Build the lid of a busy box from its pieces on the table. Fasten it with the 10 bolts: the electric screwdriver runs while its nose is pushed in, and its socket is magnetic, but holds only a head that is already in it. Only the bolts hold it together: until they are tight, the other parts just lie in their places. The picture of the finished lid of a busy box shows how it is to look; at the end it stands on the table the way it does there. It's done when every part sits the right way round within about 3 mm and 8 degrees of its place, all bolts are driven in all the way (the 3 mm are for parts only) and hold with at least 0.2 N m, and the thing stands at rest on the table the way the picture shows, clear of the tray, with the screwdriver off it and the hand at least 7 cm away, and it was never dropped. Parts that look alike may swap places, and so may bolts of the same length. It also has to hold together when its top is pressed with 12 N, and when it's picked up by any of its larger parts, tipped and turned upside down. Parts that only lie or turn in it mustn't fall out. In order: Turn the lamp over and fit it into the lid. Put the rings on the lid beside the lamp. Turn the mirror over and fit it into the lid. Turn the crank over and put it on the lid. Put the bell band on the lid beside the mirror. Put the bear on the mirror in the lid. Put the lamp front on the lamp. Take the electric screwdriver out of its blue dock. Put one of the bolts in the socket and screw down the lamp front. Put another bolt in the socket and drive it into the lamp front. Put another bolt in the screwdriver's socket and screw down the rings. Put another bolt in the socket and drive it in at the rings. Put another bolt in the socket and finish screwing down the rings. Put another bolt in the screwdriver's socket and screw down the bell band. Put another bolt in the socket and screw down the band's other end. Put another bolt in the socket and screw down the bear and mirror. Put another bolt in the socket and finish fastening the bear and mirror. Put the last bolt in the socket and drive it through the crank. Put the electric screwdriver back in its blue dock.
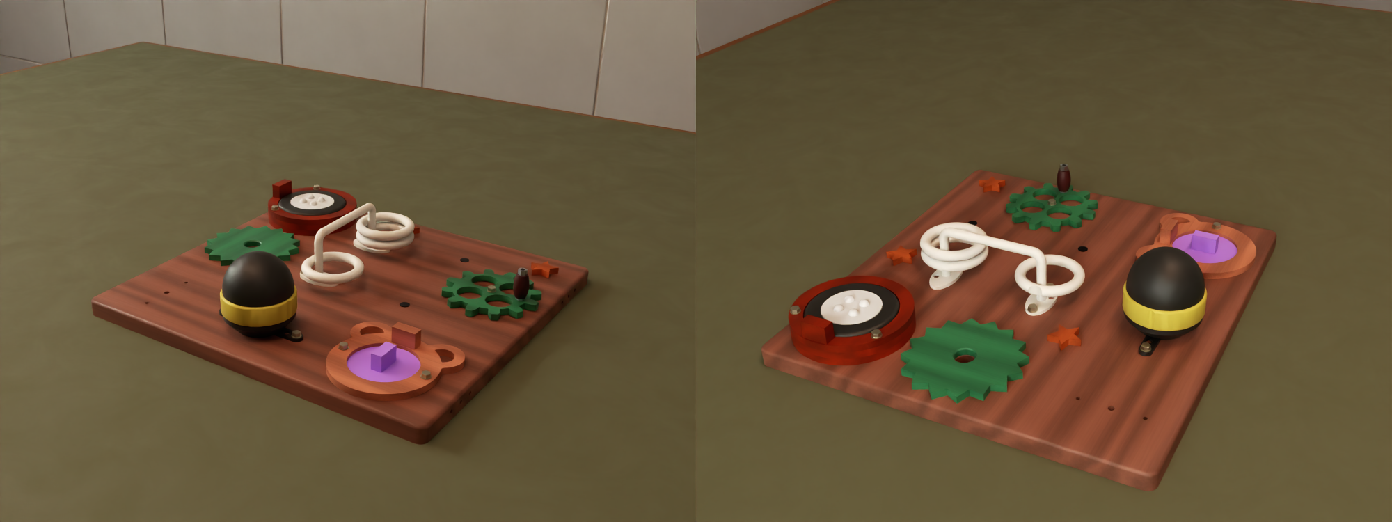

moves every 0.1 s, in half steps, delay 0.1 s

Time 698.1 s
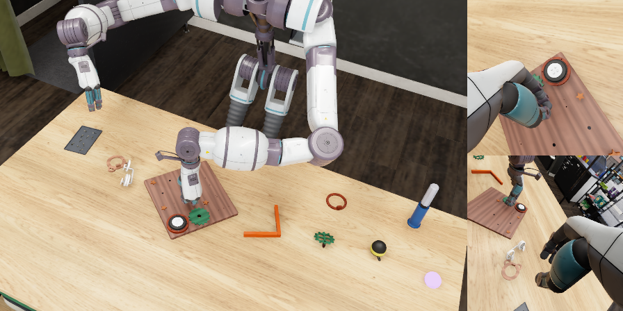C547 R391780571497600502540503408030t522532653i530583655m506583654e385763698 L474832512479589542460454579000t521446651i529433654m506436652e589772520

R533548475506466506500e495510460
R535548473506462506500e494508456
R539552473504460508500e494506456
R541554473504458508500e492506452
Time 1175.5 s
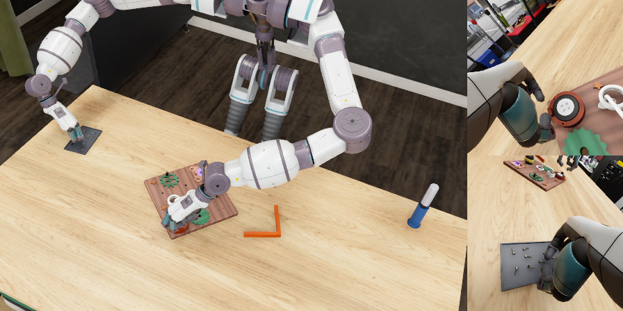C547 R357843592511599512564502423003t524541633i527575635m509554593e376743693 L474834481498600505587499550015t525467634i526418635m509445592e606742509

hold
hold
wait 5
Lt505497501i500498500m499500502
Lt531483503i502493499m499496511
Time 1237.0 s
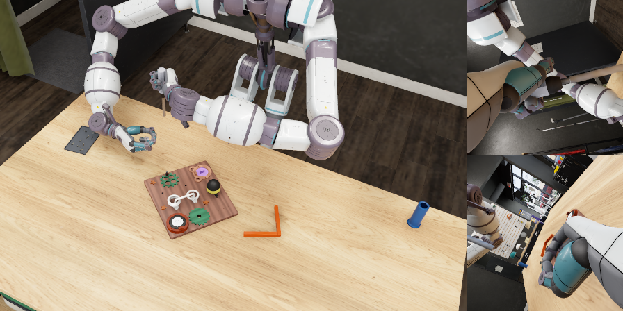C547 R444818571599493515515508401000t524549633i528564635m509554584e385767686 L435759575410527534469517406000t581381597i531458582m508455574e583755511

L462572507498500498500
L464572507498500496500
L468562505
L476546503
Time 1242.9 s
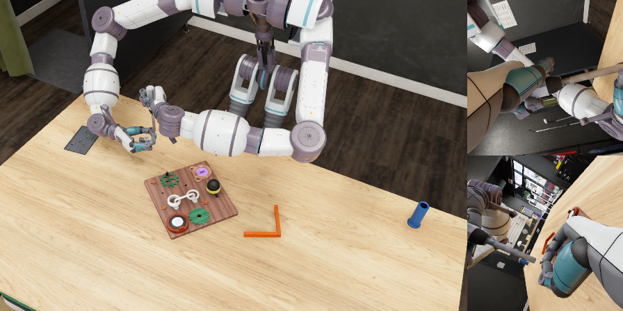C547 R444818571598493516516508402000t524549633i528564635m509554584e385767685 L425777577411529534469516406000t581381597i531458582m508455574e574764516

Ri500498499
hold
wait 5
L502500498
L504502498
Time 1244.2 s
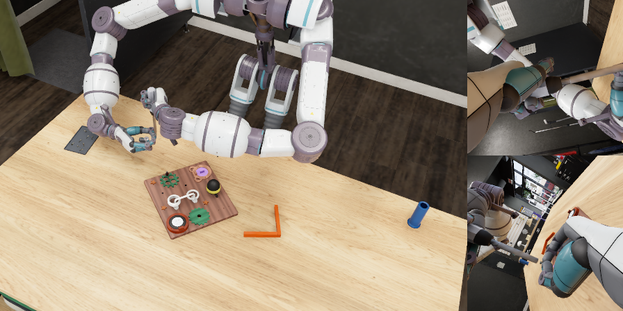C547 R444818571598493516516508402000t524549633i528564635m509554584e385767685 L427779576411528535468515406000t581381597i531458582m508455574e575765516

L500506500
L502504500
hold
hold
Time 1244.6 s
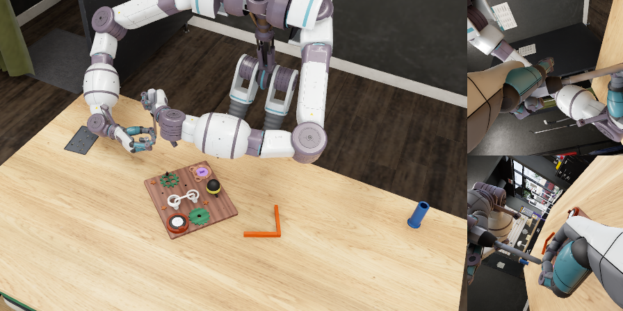C547 R443818571598493516516508402000t524549633i528564635m509554584e385767685 L427780576411528535468516406000t581381597i531458582m508455574e575765517

hold
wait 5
L500500500
hold
hold
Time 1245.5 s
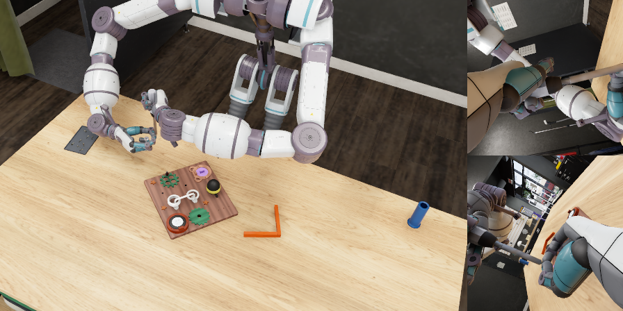C547 R444818571598493516516508402000t524549633i528564635m509554584e385767685 L427780576411528535468516406000t581381597i531458582m508455574e575765517

L500500500
L500502500
L500504500
hold
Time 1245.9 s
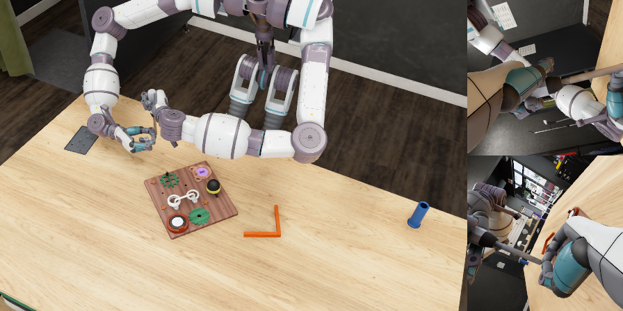C547 R444818571598493516516508402000t524549633i528564635m509554584e385767685 L427781576411528535468516406000t581381597i531458582m508455574e575766517

hold
L500498500
L500496500
L500492500
L500486500
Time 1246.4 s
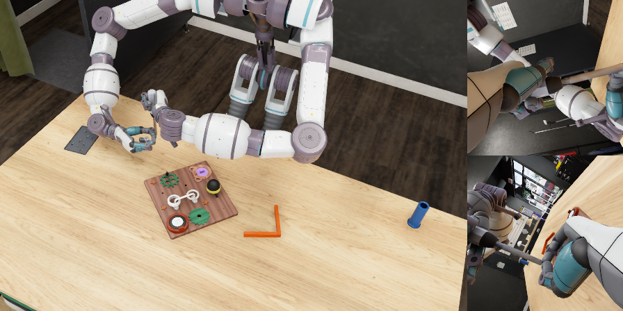C547 R444818571598493516516508402000t524549633i528564635m509554584e385767685 L427781576411529535468516406000t581381597i531458582m508455574e575766517

L500480500
L500474500
L500472500
L500472500e498476488
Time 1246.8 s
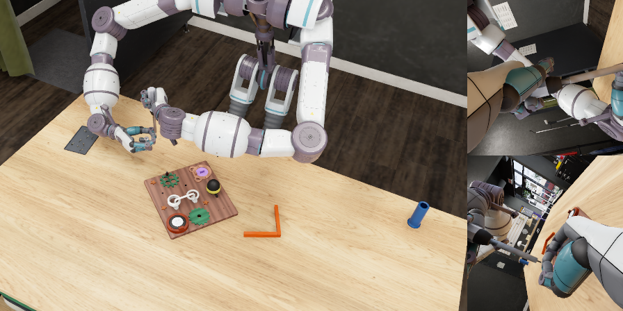C547 R444818571598493516516508402000t524549633i528563635m509554584e385767685 L427776576411528535468516406000t581381597i531458582m508455574e575763516

L502478500
hold
L500498500
hold
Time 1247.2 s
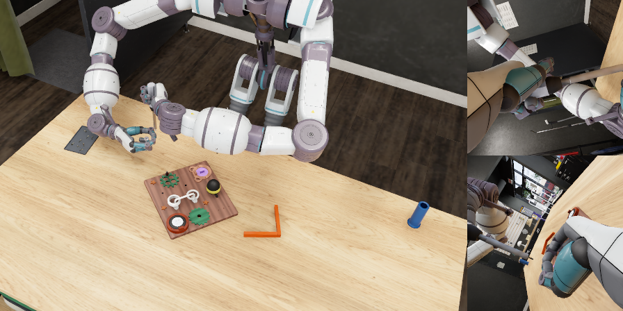C547 R444818571598493516516508402000t524549633i528563635m509554584e385767685 L427773576411528535468516406000t581381597i531458582m508455574e575761514

hold
hold
hold
hold
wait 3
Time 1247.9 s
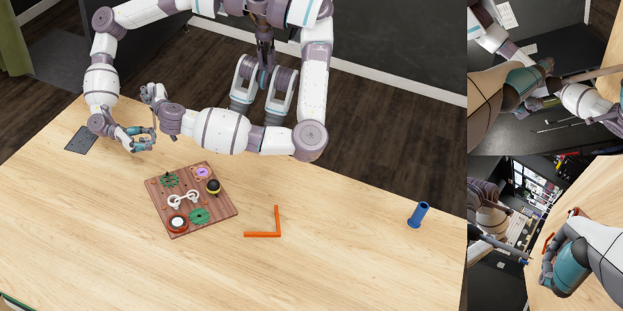C547 R444818571598493516516508402000t524549633i528563635m509554584e385767685 L427773576411528535468516406000t581381597i531458582m508455574e575761514

hold
hold
hold
hold
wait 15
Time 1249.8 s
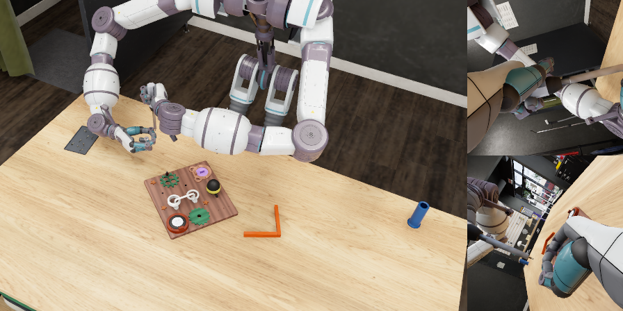C547 R444818571598493516516508402000t524549633i528563635m509554584e385767685 L427773576411528535468516406000t581381597i531458582m508455574e575761514

hold
hold
hold
hold
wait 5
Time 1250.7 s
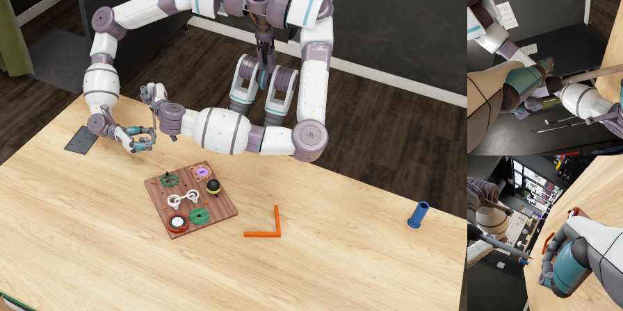C547 R444818571598493516516508402000t524549633i528563635m509554584e385767685 L427773576411528535468516406000t581381597i531458582m508455574e575761514

hold
hold
hold
hold
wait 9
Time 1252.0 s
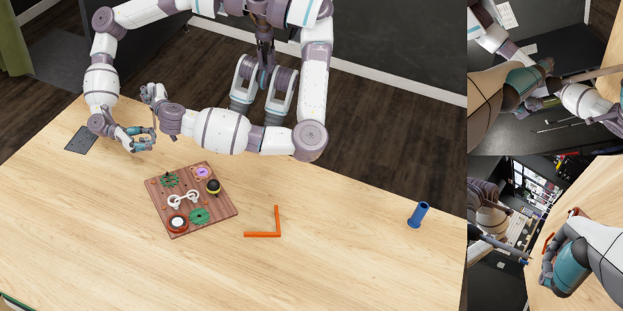C547 R444818571598493516516508402000t524549633i528563635m509554584e385767685 L427773576411528535468516406000t581381597i531458582m508455574e575761514

hold
hold
hold
hold
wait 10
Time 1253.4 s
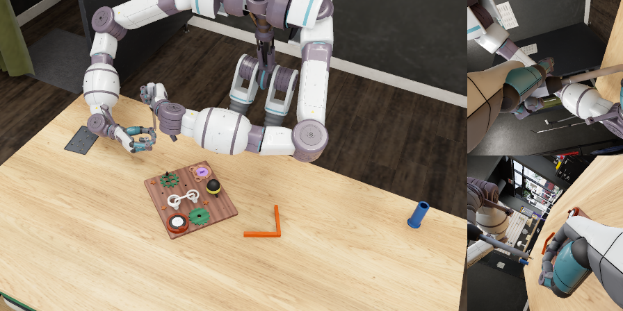C547 R444818571598493516516508402000t524549633i528563635m509554584e385767685 L427773576411528535468516406000t581381597i531458582m508455574e575761514

hold
hold
hold
hold
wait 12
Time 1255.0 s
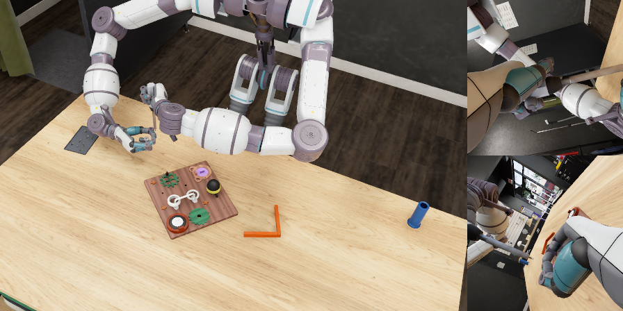C547 R444818571598493516516508402000t524549633i528563635m509554584e385767685 L427773576411528535468516406000t581381597i531458582m508455574e575761514

hold
hold
hold
hold
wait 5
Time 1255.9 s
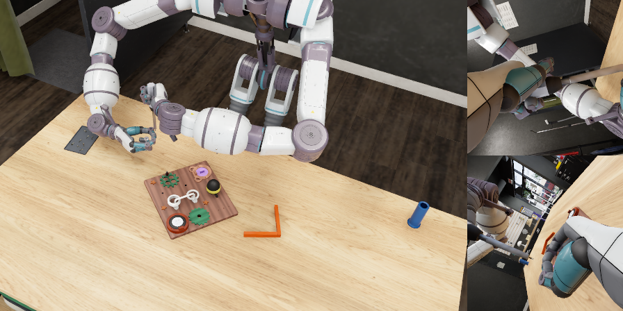C547 R444818571598493516516508402000t524549633i528563635m509554584e385767685 L427773576411528535468516406000t581381597i531458582m508455574e575761514

hold
hold
hold
hold
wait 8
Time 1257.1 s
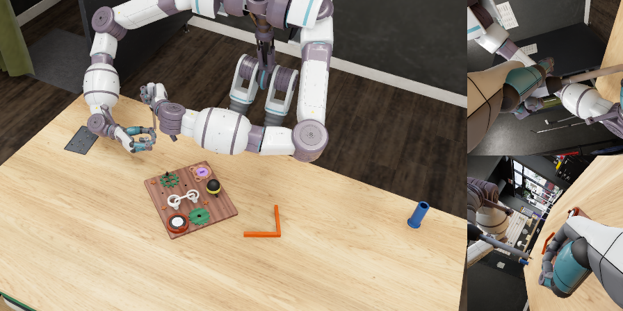C547 R444818571598493516516508402000t524549633i528563635m509554584e385767685 L427773576411528535468516406000t581381597i531458582m508455574e575761514

hold
hold
hold
hold
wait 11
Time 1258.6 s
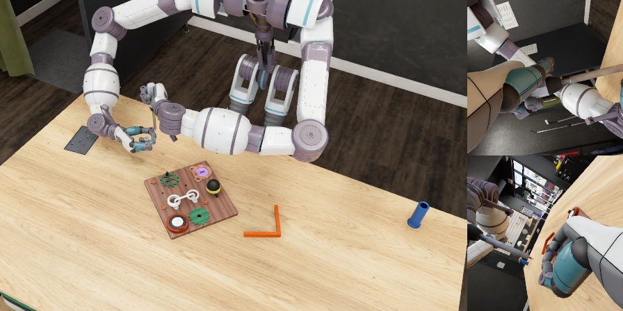C547 R444818571598493516516508402000t524549633i528563635m509554584e385767685 L427773576411528535468516406000t581381597i531458582m508455574e575761514

hold
hold
hold
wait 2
R496502500 L504498492
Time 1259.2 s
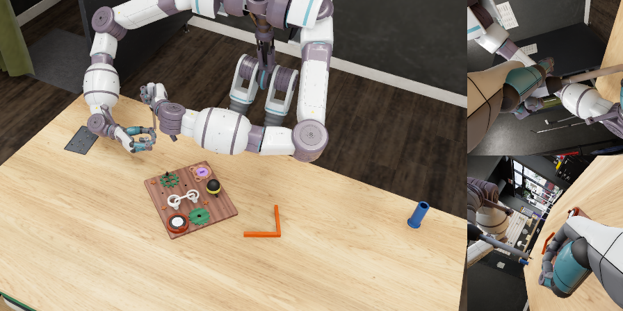C547 R444818571598493516516508402000t524549633i528563635m509554584e385767685 L427773576411528535468516406000t581381597i531458582m508455574e575761514

R490504498 L509496482
R480506495500498502500 L517492461
R468506493500498504500 L524488441
R446500486498496514500t500501499i500501500m500500502 L531494421500498498500
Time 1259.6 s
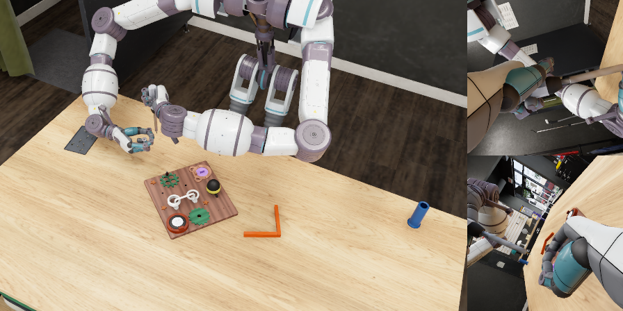C547 R440819570598494517517508402000t524549633i528563635m509554584e384768684 L430772569411528535468515406000t581381597i531458582m508455574e579760514

R427494475493490526500t500496500i499507501m500500505 L533506413500496498500
R413490469489486534500t500493501i499511501m500500506 L537516403498492498500
R411494467489486534500t500493501i499510501m499500506 L537520403500490498500
R409494469491486534500i499505500m499500504 L537522403500490500500
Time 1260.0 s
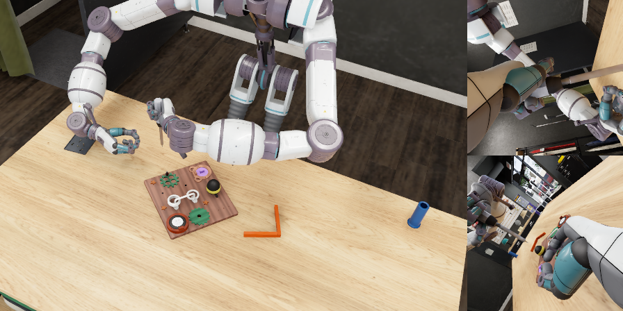C547 R423819565596515524523506403000t524543633i527574636m509554590e381763677 L437774550409529531473516405000t581381597i531458582m508455574e588759513

R409492471491486536500 L537522407500490500500
R411490475489486536500 L537520409498490498500
R413490481489486536500 L539520407498488498500
R418492491489488536500 L539520405500488498500
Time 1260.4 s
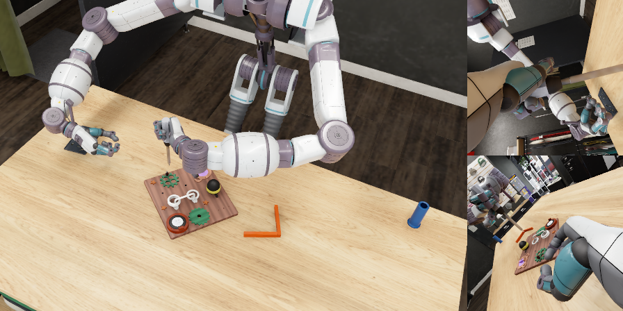C547 R404819560587539530531506405003t524542634i527575635m508554593e379759667 L445778530407529524480515403000t581381597i531458582m508455574e596760514

R422492503489488536500 L541524403500488498500e532496501
R427492519487486536500 L539522405500490500500
R431492536487486534500 L539522407500490498500
R438496552485486533500 L537522409500488498500
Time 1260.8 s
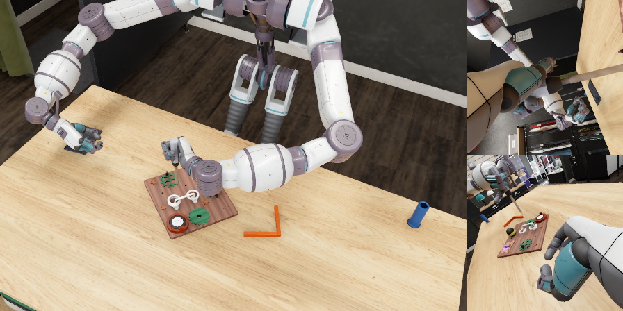C547 R390818562574559533537506407003t524542634i527575635m508554593e377754666 L452783513406528518486516402000t581381597i531458582m508455574e601760514

R442496564483486533500 L537520411498488498500
R446498570483486531500 L535528423498490498500
R447500574483486531500 L528536437
R454510570483486531500 L517548459500496498500e494508504
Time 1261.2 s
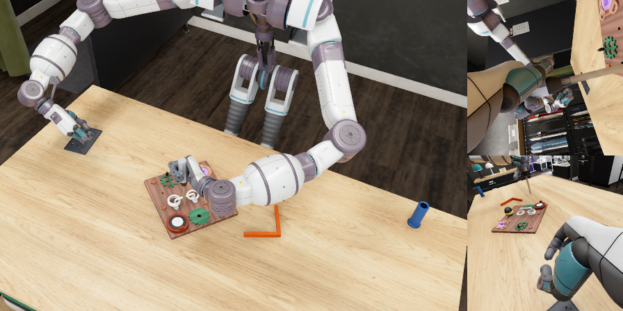C547 R376819577552580530545504411003t524542634i527575635m508554593e374743680 L460789494405529511493515401000t581381597i531458582m508455574e603761515

R458520567483486531500 L507552474
R466538557483488529500 L502548486
R472554551481488529500 L502540492
R479564541481488527500 L502526494
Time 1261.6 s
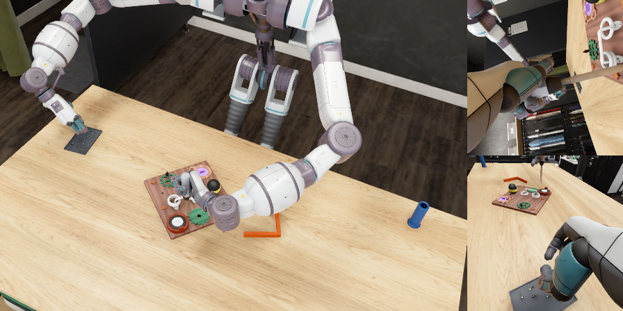C547 R368827589531592523552504415003t524541634i527575635m508554593e375737692 L461799490405529511494516401000t581381597i531458582m508455574e600764516

R483568533481488525500 L502516498
R487562524483490521500 L502508500
R489552518487492518500
R492536512492494512500
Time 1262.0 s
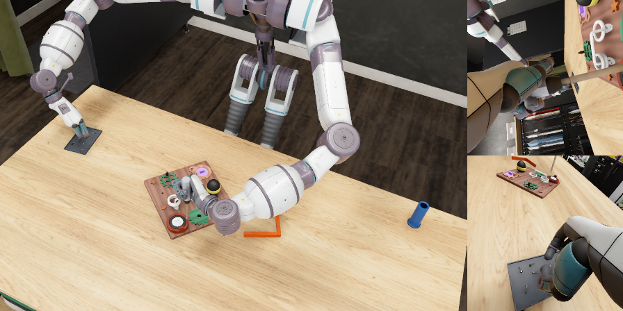C547 R364838593517598514557502418003t524541634i527575635m508554593e375736696 L462802489405529511494516401000t581381597i531458582m508455574e600765517

R496522508494496508500
R498510504
hold
hold
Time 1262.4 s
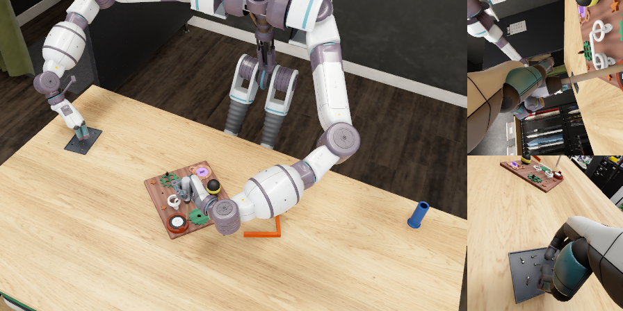C547 R363843595512599511559502419003t524541634i527575635m508554593e376736698 L462802489405529510494516401000t581381597i531458582m508455574e600765517

hold
hold
R500500500
hold
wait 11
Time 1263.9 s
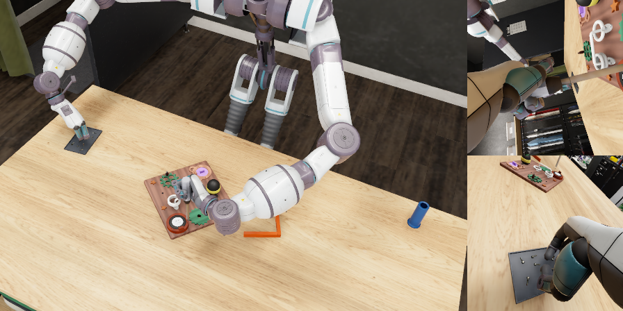C547 R363843595512599511559502419003t524541634i527575635m508554593e376736698 L462802489405529510494516401000t581381597i531458582m508455574e600765517

hold
hold
hold
hold
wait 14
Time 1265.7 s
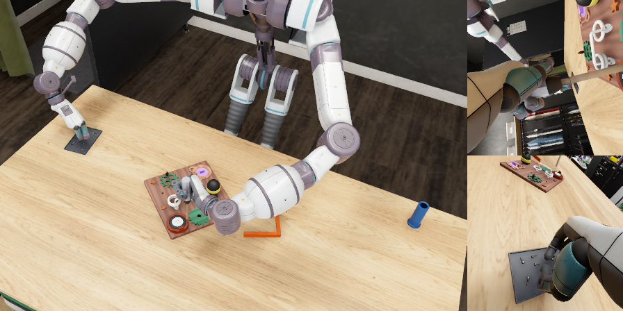C547 R363843595512599511559502419003t524541634i527575635m508554593e376736698 L462802489405529510494516401000t581381597i531458582m508455574e600765517

hold
hold
hold
hold
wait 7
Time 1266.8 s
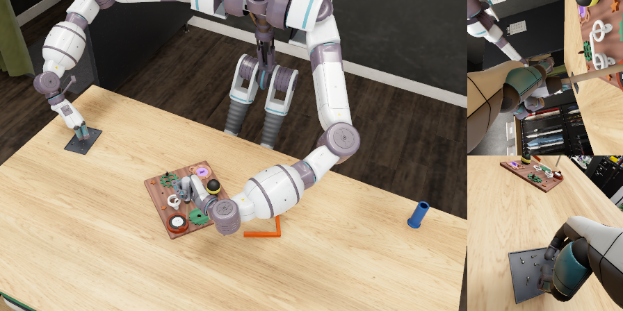C547 R363843595512599511559502419003t524541634i527575635m508554593e376736698 L462802489405529510494516401000t581381597i531458582m508455573e600765517

hold
hold
hold
hold
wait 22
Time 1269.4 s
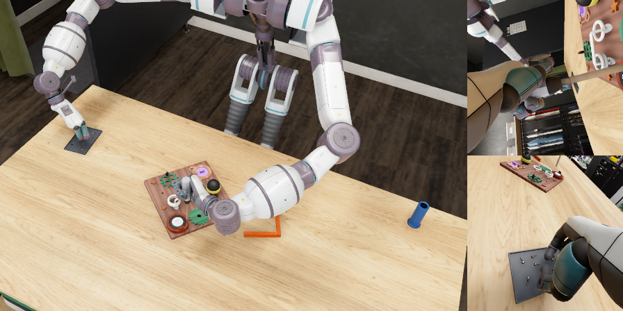C547 R363843595512599511559502419003t524541634i527575635m508554593e376736698 L462802489405529510494516401000t581381597i531458582m508455573e600765517

hold
hold
hold
hold
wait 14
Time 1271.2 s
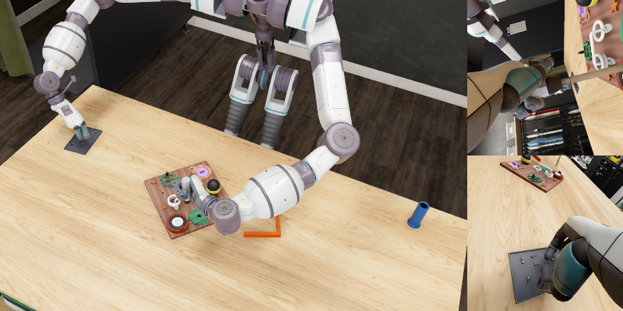C547 R363843595512599511559502419003t524541634i527575635m508554593e376736698 L462802489405529510494516401000t581381597i531458582m508455573e600765517

hold
hold
hold
hold
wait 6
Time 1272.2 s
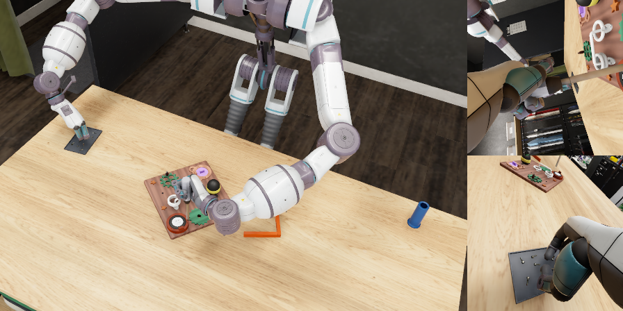C547 R363843595512599511559502419003t524541634i527575635m508554593e376736698 L462802489405529510494516401000t581381597i531458582m508455573e600765517

hold
hold
hold
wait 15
R502502500 L500500500
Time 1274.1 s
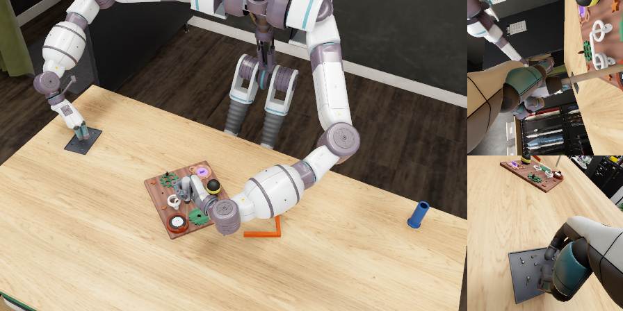C547 R363843595512599511559502419003t524541634i527575635m508554593e376736698 L462802489405529510494516401000t581381597i531458582m508455573e600765517

R504504502 L500502500500500500500
R508510502 L500506500
R512516504500502502500 L500512500
R512520504 L500514500
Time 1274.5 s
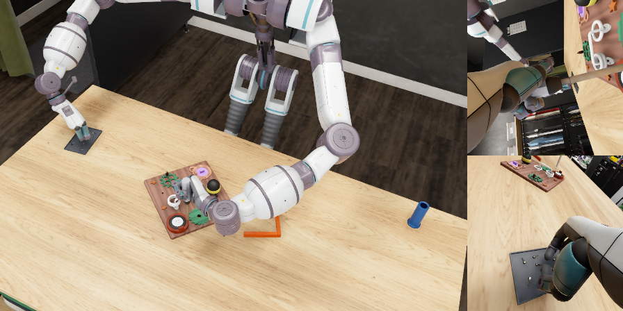C547 R364845595511599511559503419003t524541634i527575635m508554593e376736698 L462803489405529510494515401000t581381597i531458582m508455573e600765517

R508520506 L500514500
R504518504 L500508500
R502516502
R500512500
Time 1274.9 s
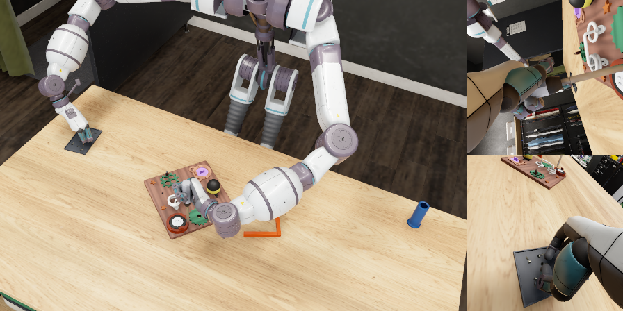C547 R365848596511599511558503419003t524541634i527575635m508554593e376738698 L462805489405529510494516401000t582381597i531458582m508455573e599766517

hold
R500504498
hold
Ri500501500 L500500502
hold
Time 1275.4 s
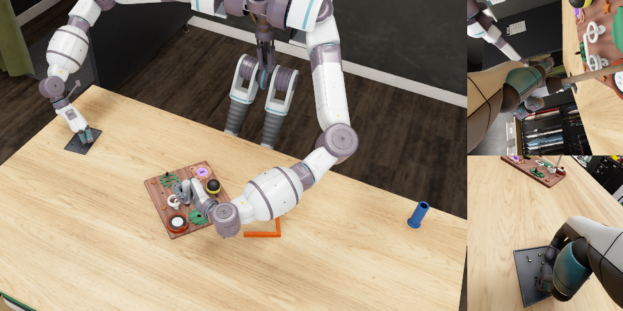C547 R365849596511599511558503419002t524542633i527575635m508554593e376738698 L462805489405529510494516401000t582381597i531458582m508455573e599766517

Ri500501501
Rt499499500
hold
L498500500
Ri499502501
hold
L500502500
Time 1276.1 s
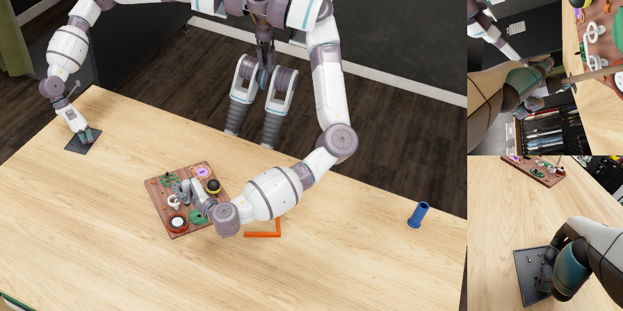C547 R365849596511599511558503419003t524541633i527575635m508554593e376738697 L462805489405529510494515401000t582381597i531458582m508455573e599766517

Rt500500501
hold
Ri499502502
hold
L500500500
Ri499502501
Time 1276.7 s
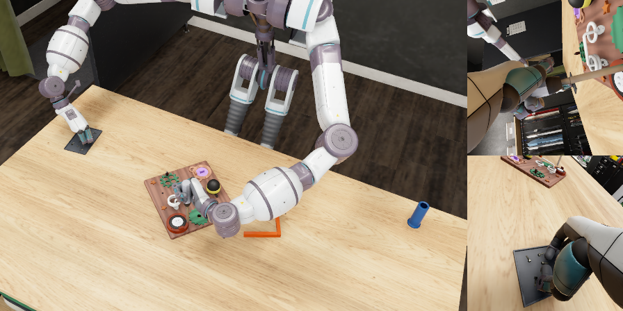C547 R365849596511599511558503419003t524541633i526576635m508554593e376738698 L462806489405529510494515401000t582381597i531458582m508455573e599766517

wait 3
Ri499503501
hold
Rt501499500
hold
hold
Ri499501501
Rt499504500i500497501 L500500500
Rt500505500i501495500 L500504498
L500506498
Rt500504500i501495500 L500506500
